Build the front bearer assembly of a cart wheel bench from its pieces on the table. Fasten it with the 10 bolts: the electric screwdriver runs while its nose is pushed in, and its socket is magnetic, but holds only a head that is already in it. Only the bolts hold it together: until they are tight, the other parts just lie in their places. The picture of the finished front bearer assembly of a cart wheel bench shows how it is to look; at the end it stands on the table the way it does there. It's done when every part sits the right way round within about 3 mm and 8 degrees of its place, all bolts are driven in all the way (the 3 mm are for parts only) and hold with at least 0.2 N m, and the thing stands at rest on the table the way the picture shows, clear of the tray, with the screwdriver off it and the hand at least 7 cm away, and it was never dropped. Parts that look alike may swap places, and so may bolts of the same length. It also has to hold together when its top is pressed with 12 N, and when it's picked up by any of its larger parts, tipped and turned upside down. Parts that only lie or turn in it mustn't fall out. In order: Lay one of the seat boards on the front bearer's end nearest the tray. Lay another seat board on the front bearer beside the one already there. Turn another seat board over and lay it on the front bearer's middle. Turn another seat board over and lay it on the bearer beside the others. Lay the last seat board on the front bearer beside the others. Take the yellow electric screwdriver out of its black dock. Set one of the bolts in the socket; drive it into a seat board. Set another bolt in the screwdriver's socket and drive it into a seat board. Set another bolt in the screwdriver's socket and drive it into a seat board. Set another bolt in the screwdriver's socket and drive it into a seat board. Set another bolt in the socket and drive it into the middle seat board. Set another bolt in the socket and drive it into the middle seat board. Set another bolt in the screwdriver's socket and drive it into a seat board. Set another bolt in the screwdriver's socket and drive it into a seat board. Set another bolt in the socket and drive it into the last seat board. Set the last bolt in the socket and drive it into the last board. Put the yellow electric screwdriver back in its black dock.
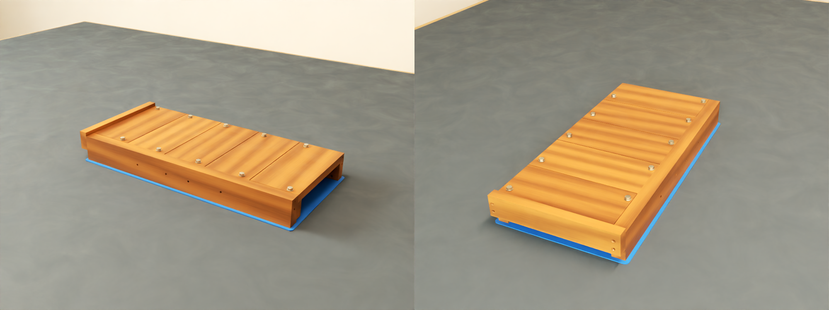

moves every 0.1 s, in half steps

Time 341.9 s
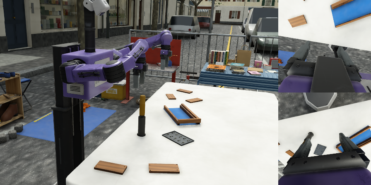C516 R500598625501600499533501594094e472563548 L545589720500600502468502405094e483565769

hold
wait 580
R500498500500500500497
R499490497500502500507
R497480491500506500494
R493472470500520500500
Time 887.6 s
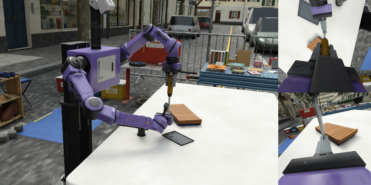C516 R544636615532509594595502468002e445611557 L544594614502600500421501561029e517527693

hold
R500494500503500499500
hold
L499504502
L499500502
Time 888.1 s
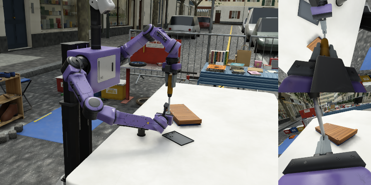C516 R544636614532508594595501468002e445611557 L544595614502600500421501561029e517527693

L499498502
L497498501
L497498501
hold
hold
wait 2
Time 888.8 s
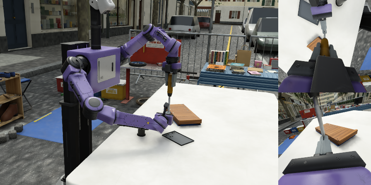C516 R544636615532508594595501468002e445611557 L544594614502600500421501561029e517527693

hold
hold
hold
hold
L500500500
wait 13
R498498499500500500515
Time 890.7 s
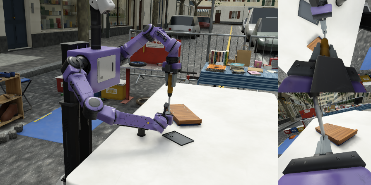C516 R544636615532508594595501468002e445611557 L544594614502600500421501561029e517527693

R498498499500500500508
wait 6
R499500502
hold
hold
hold
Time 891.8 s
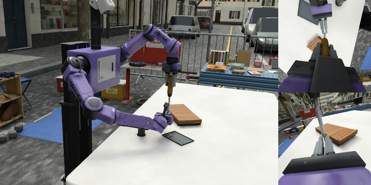C516 R544636615532508594595501468010e445611557 L544594614501600500421501561029e517527693

R497500497 L500492500
R496500488 L499482502
R492498479501500504500 L506474506
R490498467500502513500 L517472518
R493498464501506530500 L535478535
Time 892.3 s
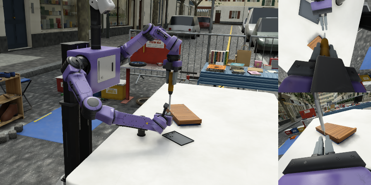C516 R543636611532509594594506467010e444610556 L546591616502600500421501561029e516526694

R498502468500510551500e492466472 L555490556
R503504478502514572500 L573500572
R509506486502520589500 L586508583
R511508491503528600500 L593514589e532522557
R513508492502534604500 L592516591
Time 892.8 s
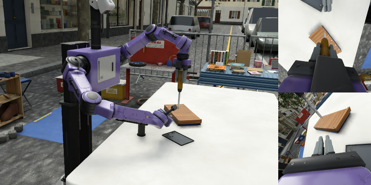C516 R544637606535528590570556456010e444602550 L563591632501600500421501561029e521528704

R512508489502540604500 L592516591
R512508489502544602500 L588514590
R511508491503550600500 L582514584
R511508491502556597500 L574520577
R511506491503562594500 L562524562
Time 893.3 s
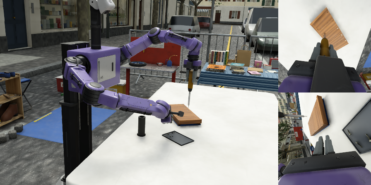C516 R547639604535553577497583445010e448589547 L581595650501600500421501561029e526533713

R512506489502566589500 L546532545
R513506487501570587500 L529532526
R511504487500574582500 L513526513
R511504487499580580500 L503518505
R511504487498584575500
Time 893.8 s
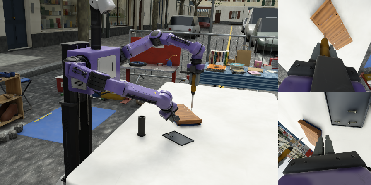C516 R550640602533574559425559469010e454575549 L586602654501600500421501561029e528537715

R510504489498588571500
R510504489498590565500e541428543
R511504487495594559500
R511504487495598555500
R511502487494600551500
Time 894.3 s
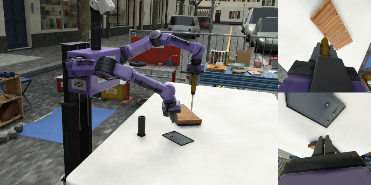C516 R552641599528589536406518530010e462560558 L586602655501600500421501561029e528538715

R511502487493600546500
R508506488492594537500
R508516488490582530500
R505528491493564521500
R504538495496542513500
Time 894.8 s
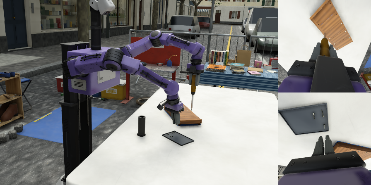C516 R554644596522596515438502579010e469553570 L586602655501600500421501561029e528538715

R499538497498522508500
R499532497
R499522497
hold
hold
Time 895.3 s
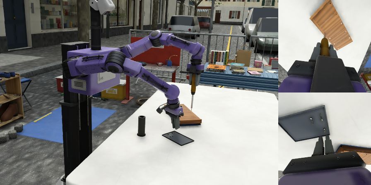C516 R554649596520597513443501582010e472556573 L586602654501600500421501561029e528538715

hold
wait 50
R498502499500502500500 L500500500
R498506499 L500504500
R496512499 L500510500
R496520499500502500500 L499514502
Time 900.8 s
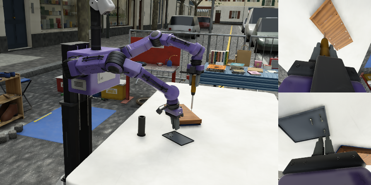C516 R554651596521597513444501583010e472557573 L586603654501600500421501561029e528538715

R495524496500504500500 L499516502
R495524496 L499516502
R497520497 L500512500
R496516499499502497497 L500510500
R498512499 L498508499
